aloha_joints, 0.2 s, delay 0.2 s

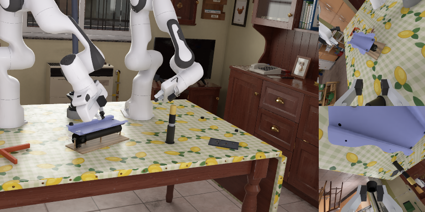R joints 9 14 23 131 50 29 -57, 526 -37 180, -1 53 -85, -71 60 38, 17. L joints -23 -15 3 165 58 72 -16, 349 314 195, 1 -85 -53, -71 37 -60, 32. Camera 2086 -572 699, -85 44 -27, 44 89 9
[-0.395, -0.265, 0.046, 2.883, 1.009, 1.257, -0.274, 0.40, 0.151, 0.236, 0.404, 2.281, 0.875, 0.513, -1.001, 0.21]

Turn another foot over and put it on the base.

[-0.545, -0.308, -0.040, 2.905, 0.695, 1.162, -0.284, 0.40, 0.389, 0.220, 0.158, 2.329, 0.114, 0.544, -0.337, 0.00]
